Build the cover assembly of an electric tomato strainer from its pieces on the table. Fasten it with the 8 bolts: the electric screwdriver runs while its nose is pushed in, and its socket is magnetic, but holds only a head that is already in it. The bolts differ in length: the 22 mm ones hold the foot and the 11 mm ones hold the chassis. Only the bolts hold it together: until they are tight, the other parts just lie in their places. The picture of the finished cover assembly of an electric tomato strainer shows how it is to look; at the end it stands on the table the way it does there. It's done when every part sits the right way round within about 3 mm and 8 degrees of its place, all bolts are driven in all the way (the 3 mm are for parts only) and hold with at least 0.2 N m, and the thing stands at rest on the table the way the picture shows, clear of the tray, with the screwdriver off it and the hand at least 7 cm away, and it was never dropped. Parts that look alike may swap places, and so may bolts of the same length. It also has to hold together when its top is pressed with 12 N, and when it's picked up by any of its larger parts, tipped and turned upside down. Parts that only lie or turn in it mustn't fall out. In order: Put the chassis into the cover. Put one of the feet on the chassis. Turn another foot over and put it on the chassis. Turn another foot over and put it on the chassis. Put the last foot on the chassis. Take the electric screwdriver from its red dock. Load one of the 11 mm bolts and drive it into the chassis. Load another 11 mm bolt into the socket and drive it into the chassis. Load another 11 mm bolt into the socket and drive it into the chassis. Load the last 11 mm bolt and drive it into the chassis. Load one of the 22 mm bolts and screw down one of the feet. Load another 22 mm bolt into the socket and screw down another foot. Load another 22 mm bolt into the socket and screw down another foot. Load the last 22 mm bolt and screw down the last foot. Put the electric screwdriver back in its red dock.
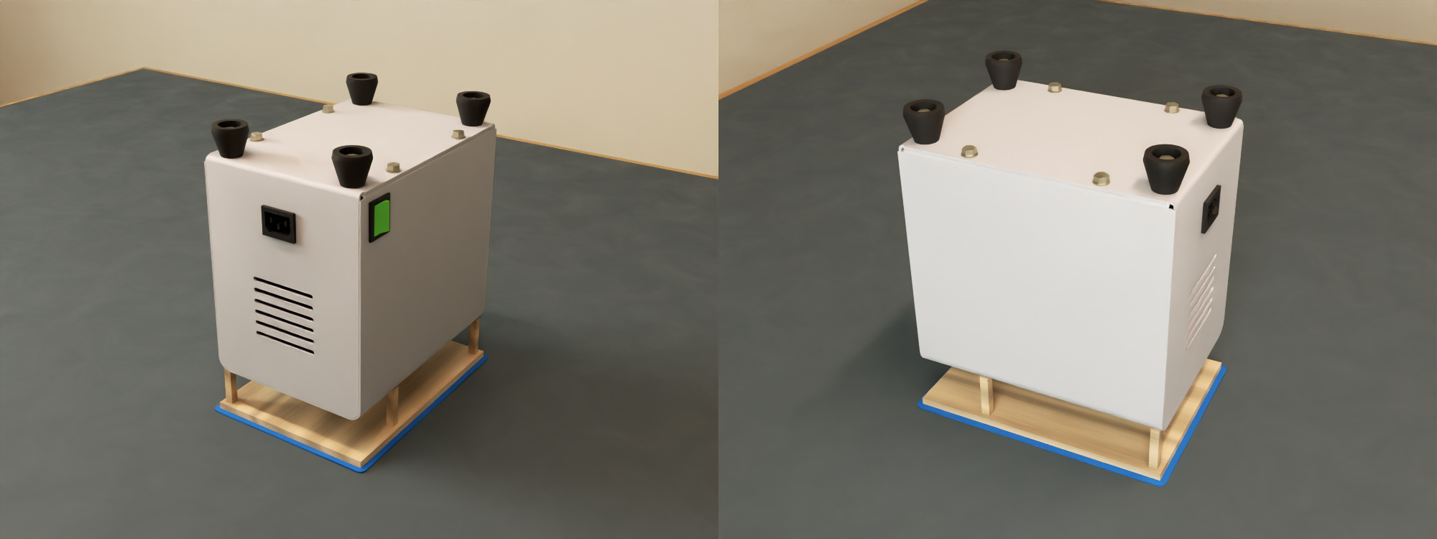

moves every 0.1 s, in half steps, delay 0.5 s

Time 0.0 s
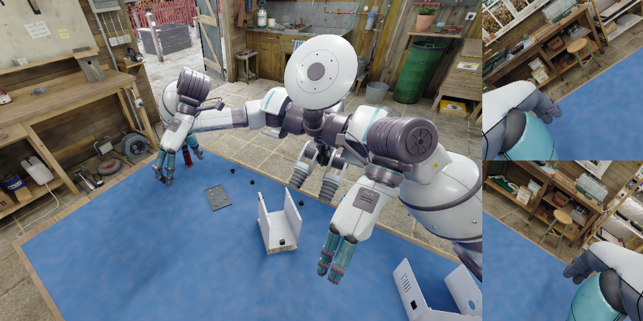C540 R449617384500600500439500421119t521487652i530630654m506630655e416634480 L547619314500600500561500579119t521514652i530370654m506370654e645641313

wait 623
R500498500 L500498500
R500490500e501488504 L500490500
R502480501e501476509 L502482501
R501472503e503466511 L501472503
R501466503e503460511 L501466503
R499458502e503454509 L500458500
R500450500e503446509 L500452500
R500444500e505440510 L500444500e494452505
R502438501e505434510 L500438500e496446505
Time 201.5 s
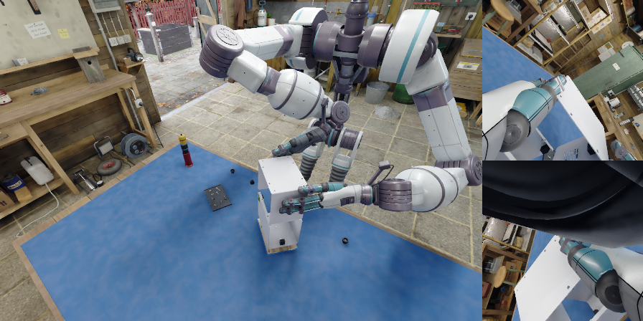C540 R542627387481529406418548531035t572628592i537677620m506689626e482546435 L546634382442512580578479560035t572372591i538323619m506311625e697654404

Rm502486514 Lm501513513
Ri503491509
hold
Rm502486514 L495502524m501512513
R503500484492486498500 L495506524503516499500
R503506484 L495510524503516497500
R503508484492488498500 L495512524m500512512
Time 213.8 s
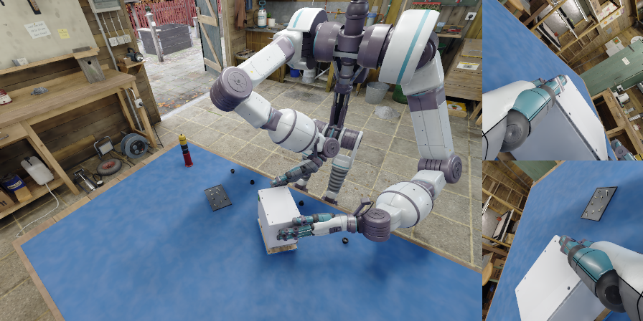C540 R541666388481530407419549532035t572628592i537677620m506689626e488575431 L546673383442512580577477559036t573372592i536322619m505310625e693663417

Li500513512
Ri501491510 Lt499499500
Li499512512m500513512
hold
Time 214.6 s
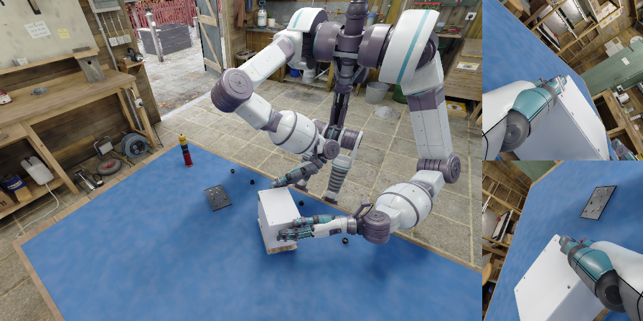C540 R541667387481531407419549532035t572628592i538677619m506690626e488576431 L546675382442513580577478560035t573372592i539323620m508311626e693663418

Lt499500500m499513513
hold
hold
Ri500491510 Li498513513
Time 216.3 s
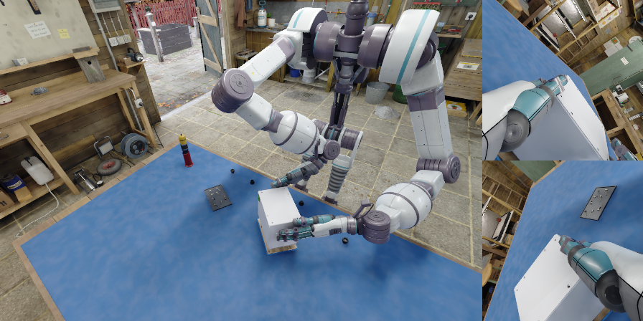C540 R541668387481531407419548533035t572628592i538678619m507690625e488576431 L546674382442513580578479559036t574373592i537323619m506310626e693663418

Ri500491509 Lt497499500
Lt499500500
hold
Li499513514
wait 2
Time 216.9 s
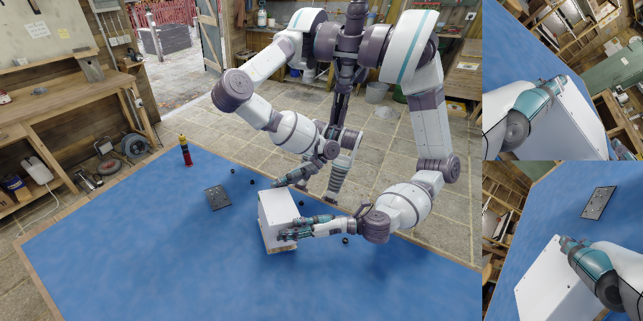C540 R541668387481531407419548533035t572628592i538678619m506690626e488576431 L546674382442513580578479559035t573372591i537323619m506310626e693663418

Li499515514
Li499516515m500513512
Ri500491510m501490510 Li499515514
L494504525i499512512
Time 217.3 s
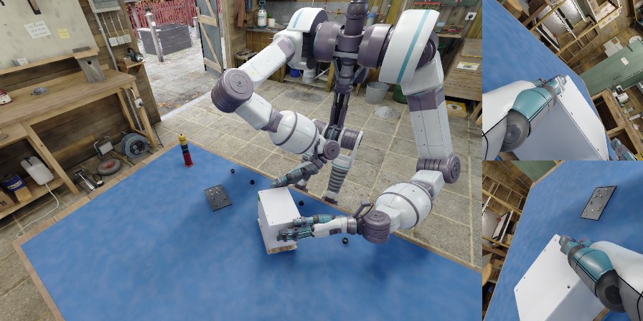C540 R541668387481531407419548533035t572628592i538677619m506690626e488576431 L546674382442513580578479559035t572372591i537322619m506310626e693663418

R502498488 L495504524i499512511
R500498494 L495504517
R501498498 L495504511
R500500500 L495502509m499512512
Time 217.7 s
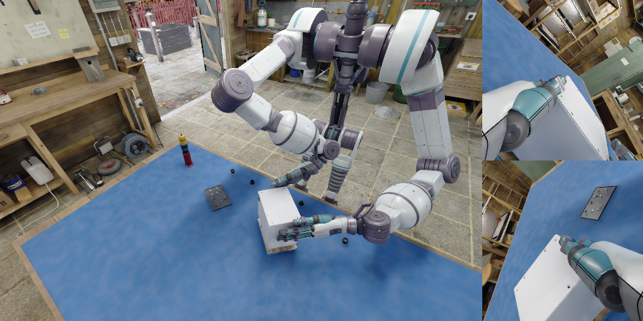C540 R541668387481531407419548533035t572628592i537677619m506690626e488576431 L546674382442513580577479560034t572372591i537323620m506311627e693663418

R499500502 L498502506m499512511
R498500506492490498500m501494506 L499502504m500510510
R498500508 L500502500i499507507m500509508
R498500512i500495505m501497503 L503502499i499506505m500507507
R497498518i500498501e497494501 L503500490i499504504m500505505
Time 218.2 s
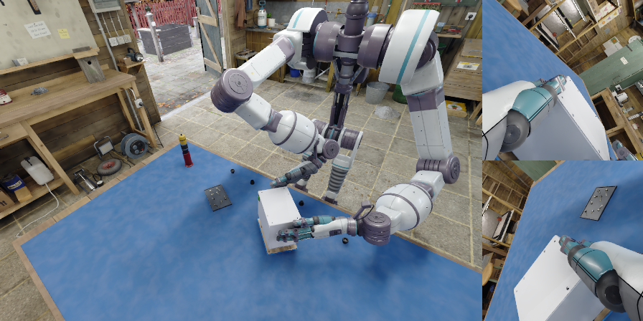C540 R541667388482530406418549532033t572628592i537676621m506688628e488576431 L546675381443512581578478559033t572372591i538325622m506313628e692663417

R496498526i500501499m500498502 L504502480
R496500526i500504495m499505495 L505502478i499501501
R497500516i500506493m499507493 L504502487i501495495m500495496
Ri499505494 Li501492492m500491491
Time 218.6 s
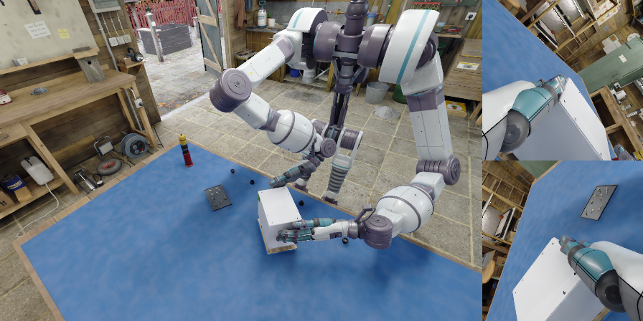C540 R541668390484528405418550529030t572628592i538672625m507684631e487576432 L546674379445512582579478557029t572372591i537328625m506316632e691663415

Ri500504496 Li501492492m500491491
Rm500501499 L500500500m500495494
hold
hold
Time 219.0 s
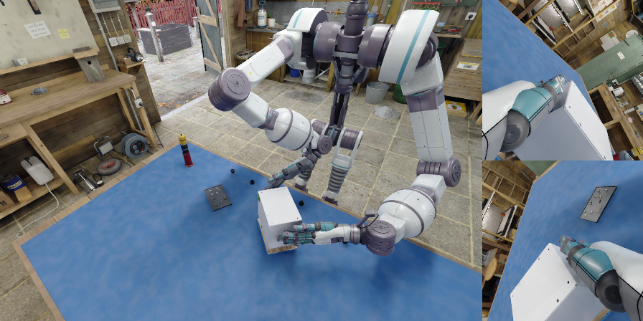C540 R540667395486527405418550526029t572628592i538672626m507683633e486576433 L547675376447511584581477554025t572372591i536332629m506321636e689663412

hold
hold
hold
hold
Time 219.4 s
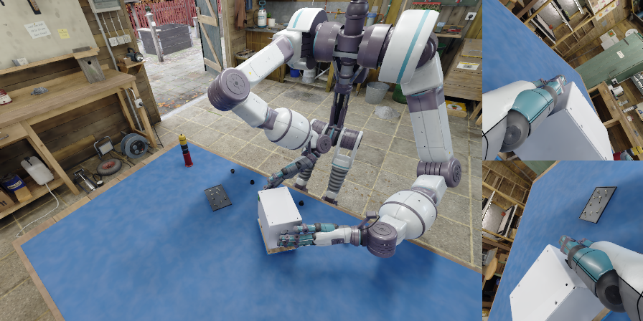C540 R540667395487527405418550526035t572628592i538677619m506690626e485576433 L547674375448511585582477553035t572372591i538323620m506311626e689662411

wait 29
R500494500 L499494496
R499472504 L502476486
R498446508 L503454476
R497422510 L506434473
R498408512e482432511 L506418475
R497400510 L507408479
R498402506 L504408487
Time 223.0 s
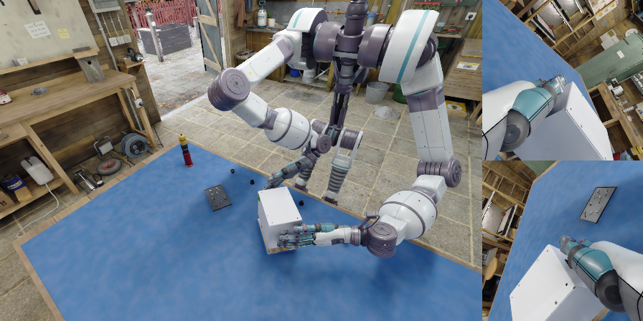C540 R540666396487527405418550526035t572628592i538677619m506690626e485575433 L547674375448511585582477553035t572372591i538323620m506311626e689662410

R499408502 L503414490
R498416499e489434515 L502422492
R499434497 L502442494
R499456496 L499462497
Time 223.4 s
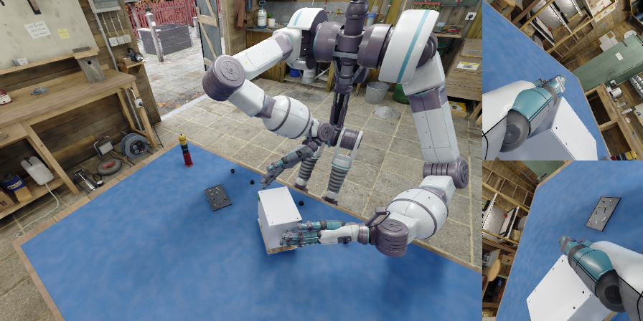C540 R539651398487527405418550526035t572628592i538677619m507690626e481565435 L548661370448511585582477553035t572372591i538323620m506311626e690659405

R500478494 L498482499
hold
hold
hold
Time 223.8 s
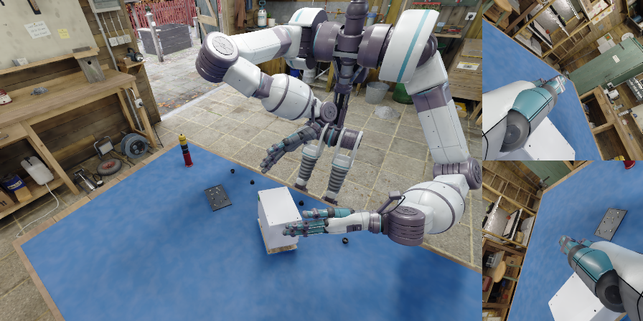C540 R539630398487527405418550526035t572628592i538677619m507690626e477547440 L549641367448512585582477553035t572372591i538323620m506310626e693653397

hold
hold
hold
hold
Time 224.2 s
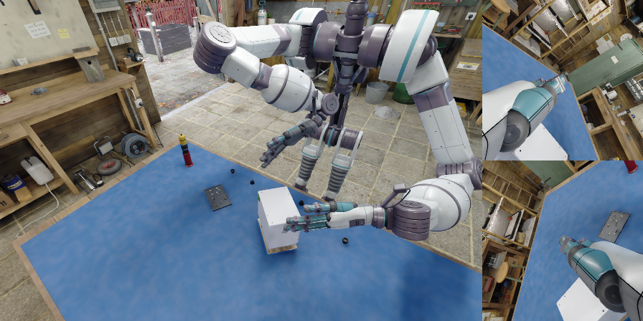C540 R539626398487527405418550526035t572628592i538677619m507690626e477545441 L549637367448511585582477553035t572372591i538323620m506310626e693652396

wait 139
Lt503502501i499501501m500501501
Lt521519512i495510511m499523519
Lt527553534i490523521m499581528
Lt505588553i488534526m501623493
Lt454609552i489533521m503607448
Lt426594530m502555441
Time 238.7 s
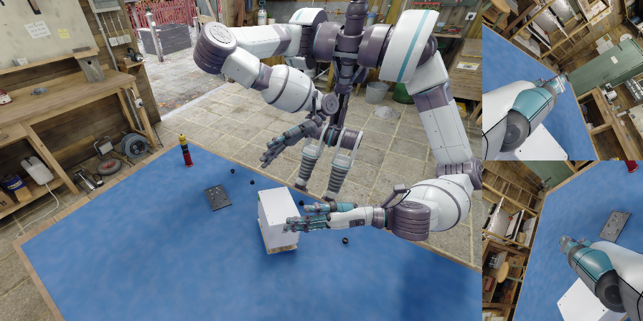C540 R539625398487527405418550526035t572628592i538677619m507690626e477545441 L549637367448511585582477553035t573372592i537323620m506311626e692652396

Lt443553510i497515506
Lt474525497i499508503m501501490
Lt488511497
Lm500500499
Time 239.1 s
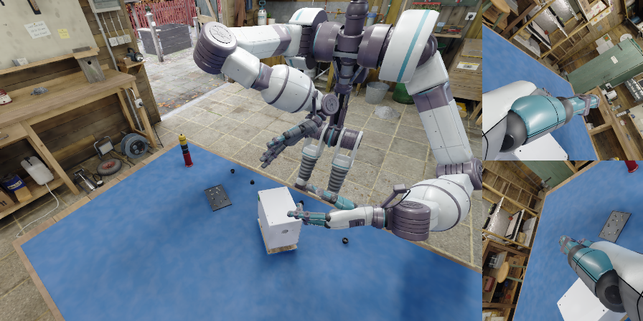C540 R539625398487527405418550526035t572628592i538677619m507690626e477545441 L549637367448511585582477553032t594436634i526350643m507416643e692652396

hold
Rt501499500i499499501
Rt518486508i496492509m499485513
Rt528453530i490483517m499432530
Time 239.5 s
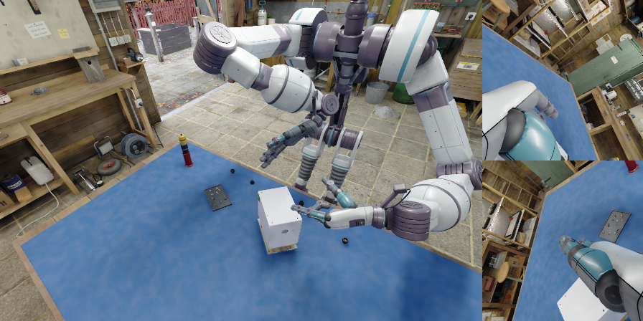C540 R539625398487527405418550526035t572628592i538677619m507690626e477545441 L549637367448511585582477553082t528510653i521370652m509445593e692652396

Rt512417551i487465527m500382503
Rt465393554i489464523m502388459
Rt426400534i493473515m503433439
Rt440436512i497484507
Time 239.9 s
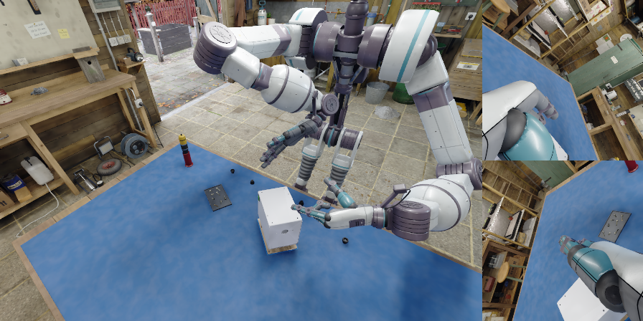C540 R539625398487527405418550526035t576626593i537675621m506687629e477545441 L549637367448511585582477553085t522514652i521370653m508445593e692652396

Rt463468498
Rt487488497m500499496
Rt492496498
hold
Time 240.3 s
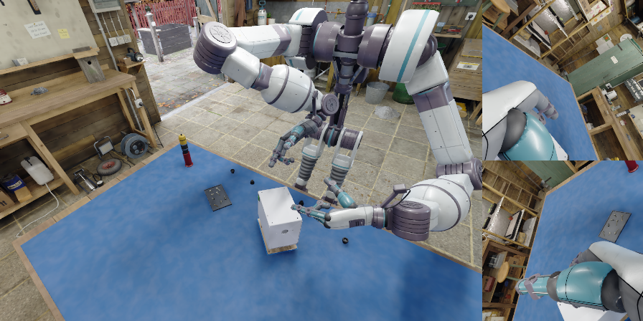C540 R539625398487527405418550526059t561518654i523637650m508558608e477545441 L549637367448511585582477553085t522514652i521370653m508445593e692652396

hold
hold
hold
hold
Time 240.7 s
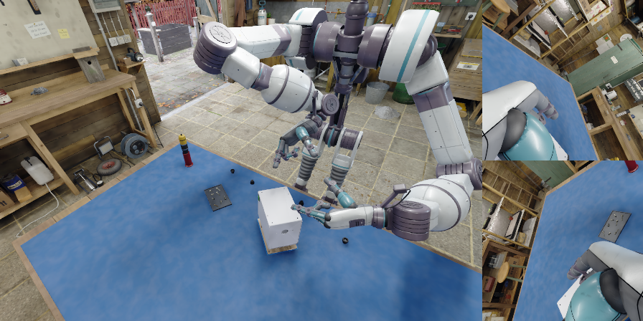C540 R539625398487527405418550526085t523487652i522630653m508554593e477545441 L549637367448511585582477553085t522514652i521370653m508445593e692652396

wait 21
Lt500494502i500508502
L509508499493500496500t500490502i500511502
L517520499487500489500t500488501i500513501
R502500501 L527532500479498485500t500488500i500511500
L535540501472498481500t499491499i500510500
L539540502469498478500t499491500i500510500
L539540504469498478500t500490500i500511500
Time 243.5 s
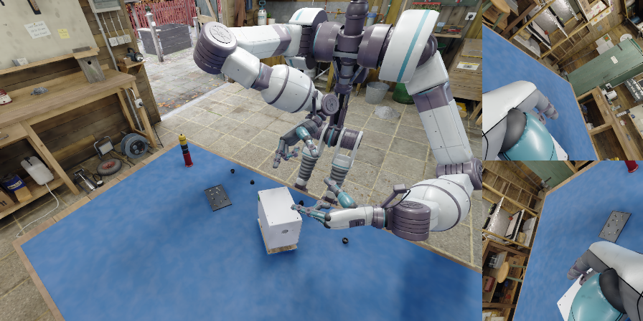C540 R539626398487527405418550526085t521487652i522630653m508554593e477545441 L549637367448512585582477553081t522511653i521375654m508445593e693652396

L536542505469496478500t500489500i500511500
L536540505469496478500t500489500i500511500
L537540503469498478500t500490500i500511500
L537542503469498478500t500490500i501511500
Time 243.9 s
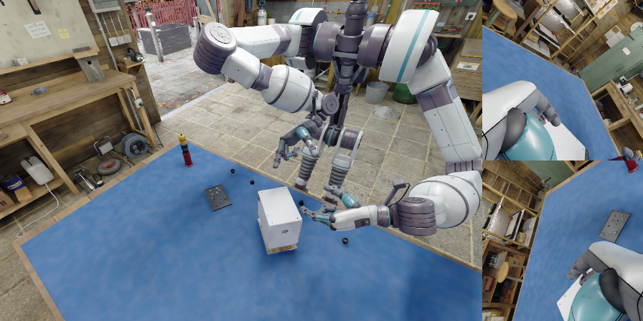C540 R539626398487527405418550526085t521487652i522630653m508554593e477545440 L554644367449529581579477557061t522498653i522388654m508445593e700647394

L536544505469498478500t500491500i501510500
L537546508469498478500t500491500i500505500
L536546507469498478500t500501500
L536544507469498478500t501490498i502512498m500500498
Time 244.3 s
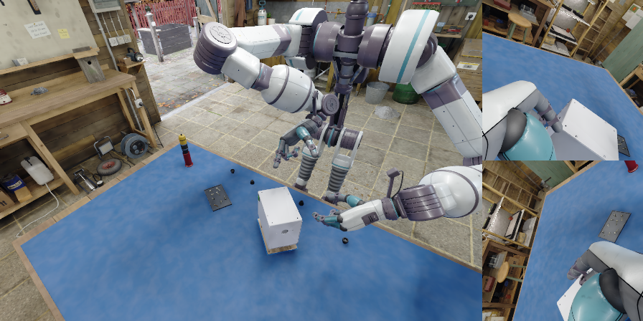C540 R539626398487527405418550526085t521487652i522630653m508554593e477545440 L564655367455557569573479565040t521484653i522403655m508445593e713636392

L536542507469498478500t502477494i504525493m500501496
L536544507469498478500t503464489i506535487
L534548504469496478500t499504501i498490502m500500502
L536552505469496478500m500500503
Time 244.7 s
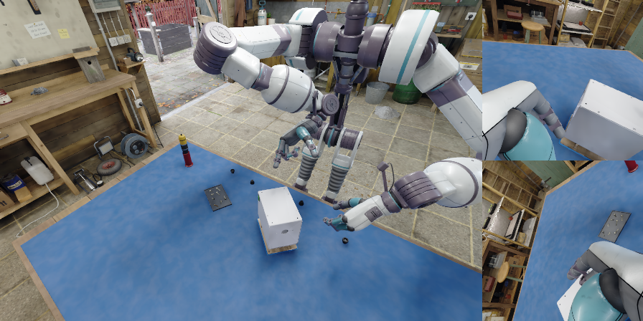C540 R539626398487527405418550526085t521487652i522630653m508554593e477545440 L571665367463575555569482570025t521475653i523413655m508445593e718632393

L536550505467498477500t499516505
L536550507468498475500m500500501
L534554506471498478500
L527560506474498481500
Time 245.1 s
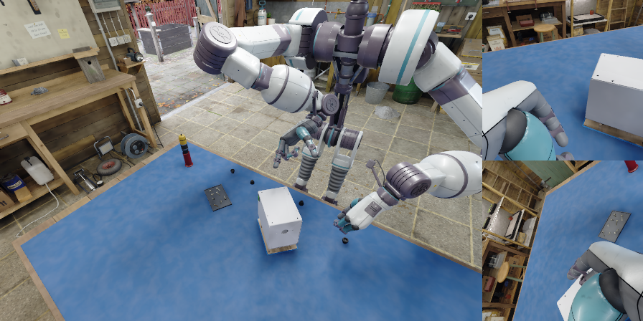C540 R539626398487527405418550526085t521487652i522630653m508554593e477545440 L580676368477592533565489575000t523452648i526437648m508446589e723631397

L518558503483498486500
L506550502
L501532498497500497500
hold
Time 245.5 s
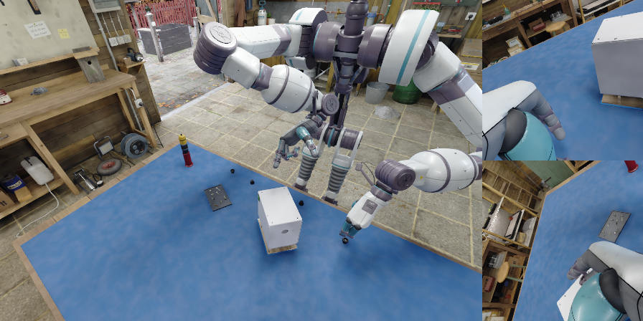C540 R539626398487527405418550526085t521487652i522630653m508554593e477545440 L588686367491599513562496578018t521469653i523415654m508446593e724633401

L500502500500500500500
hold
hold
hold
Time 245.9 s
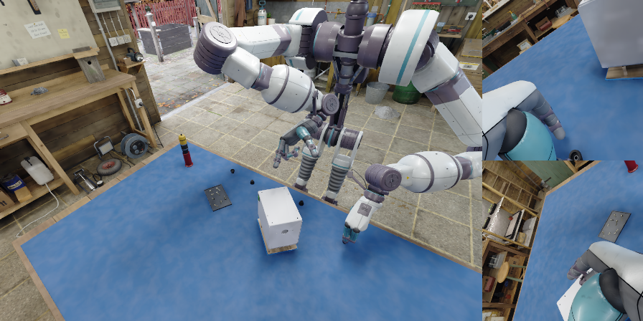C540 R539625398487527405418550526085t521487652i522630653m508554593e477545440 L592698367500600501561500579018t522469653i523415654m508446593e723638407

hold
hold
hold
hold
hold
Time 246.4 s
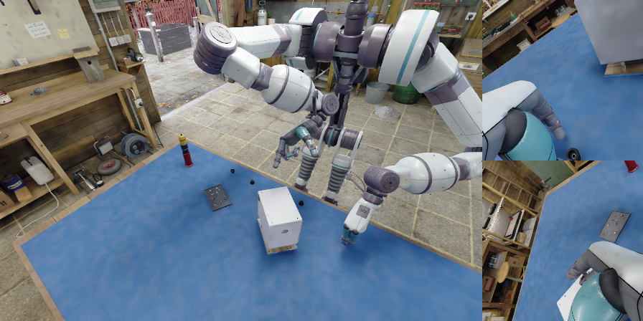C540 R539626398487527405418550526085t521487652i522630653m508554593e477545440 L592699367500600500561500579018t522469653i523415654m508446593e723639408

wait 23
L500504500
L501520503
L501532504
L501532504
L500524500
L501514498
hold
hold
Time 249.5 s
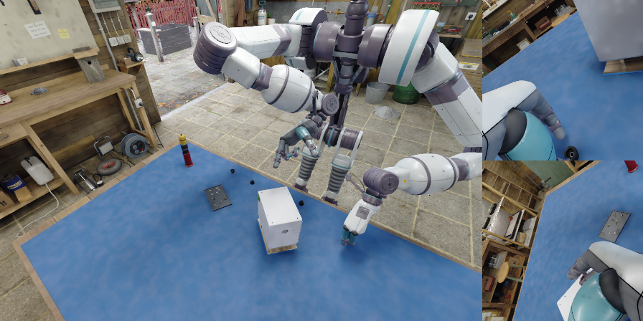C540 R539626398487527405418550526085t521487652i522630653m508554593e477545440 L592703368500600500561500579018t522469653i523415654m508446593e722640409

Lt500497500i500501500
Lt500493500i501504500
Lt500490500i501508501
Lt500490500i501510501
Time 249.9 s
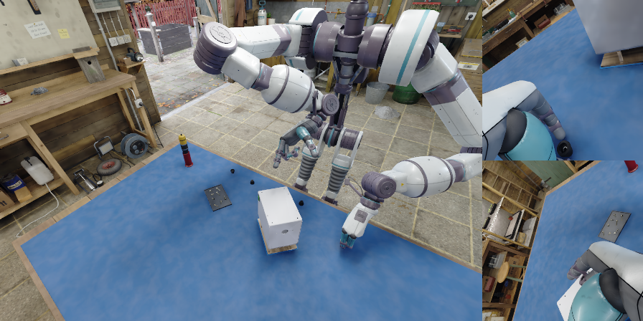C540 R539626398487527405418550526085t521487652i522630653m508554593e477545440 L592707368500600500561500579018t522469653i523415654m508446593e722641411

Lt500496500i501507500
Lt500499499i500504499
Lt500494497i501507497m500500498
Lt501488496i501510496m500501496
Lt501487497i501511497
Li502510497m500500496
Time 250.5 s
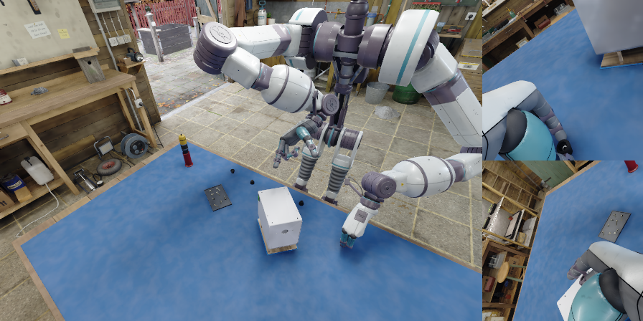C540 R539626398487527405418550526085t521487652i522630653m508554593e477545440 L592706368500600500561500579007t522461654i523421656m508446593e722641411

Lm500500496
Li502511497m500500496
Lt502489497m500500496
Lm500500496
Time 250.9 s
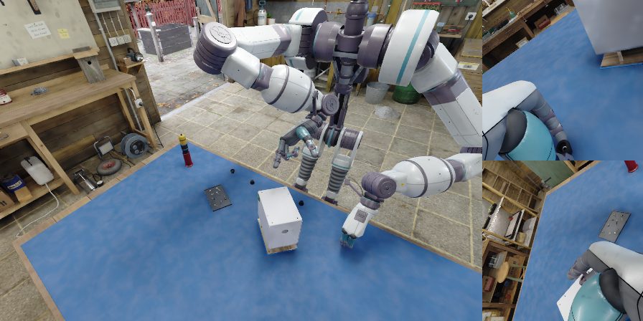C540 R539626398487527405418550526085t521487652i522630653m508554593e477545440 L592707368500600500561500579006t521461653i524423655m508446591e722641411

Lm500500496
Lm500500496
Lm500499497
hold
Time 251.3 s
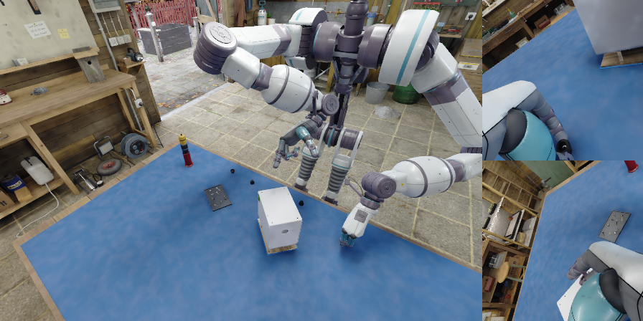C540 R539626398487527405418550526085t521487652i522630653m508554593e477545440 L592707368500600500561500579005t521460653i524423655m509446586e722641411

Lm500498498
hold
hold
hold
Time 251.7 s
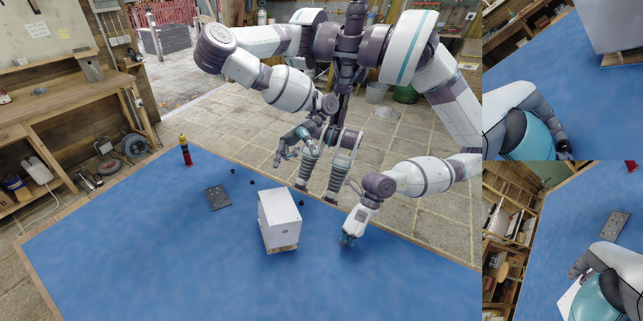C540 R539626398487527405418550526085t521487652i522630653m508554593e477545440 L592707368500600500561500579005t521460653i524423655m509446581e722641411

hold
hold
Lt503489497
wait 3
Lt501489497
hold
hold
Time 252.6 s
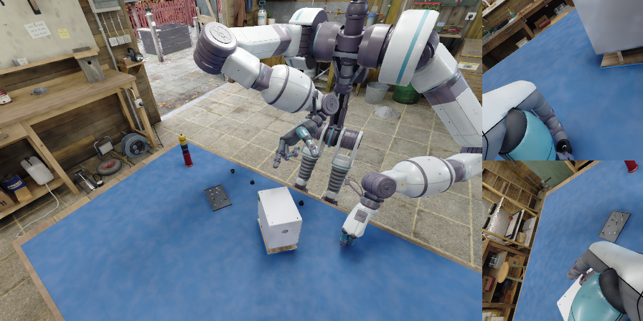C540 R539626398487527405418550526085t521487652i522630653m508554593e477545440 L592707368500600500561500579006t522460653i524423655m509444578e722641411

hold
hold
hold
hold
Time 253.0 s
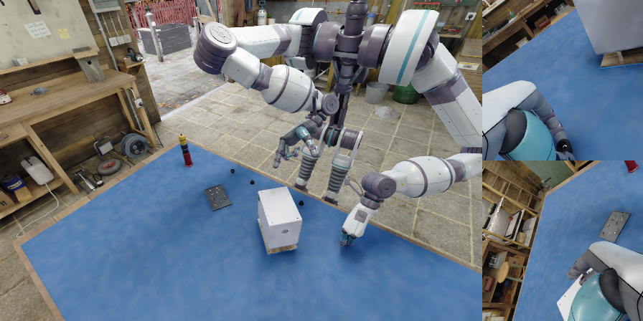C540 R539626398487527405418550526085t521487652i522630653m508554593e477545440 L592707368500600500561500579006t522460653i524423655m509444578e722641411

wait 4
R494498500500502500500e502490501 L500496500
R475492500500506500500e505454506 L499484502
R450484499500510500500e492438525 L497468501
R424472501500514500500 L492454500
R405470504502518501500 L482448498e487496475
R395466501500518500500 L463440499
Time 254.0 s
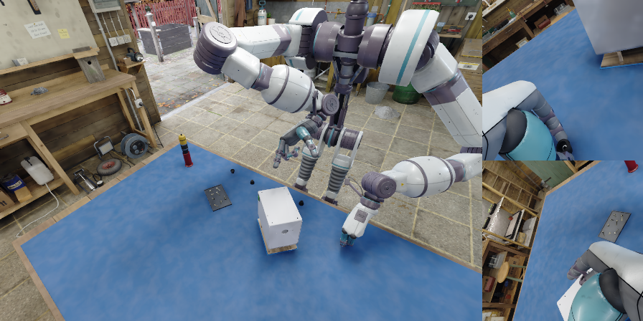C540 R539626398486527405418550526085t521487652i522630653m508554593e477545440 L592706368500600500561500579006t522460653i524423655m509444578e722641411

R396468497500520500500e454454586 L451442497
R400468498500520500500 L446446498500500500500
R406464500500520500500e455480589 L447448496
R406466506502520501500 L446452498t502489497
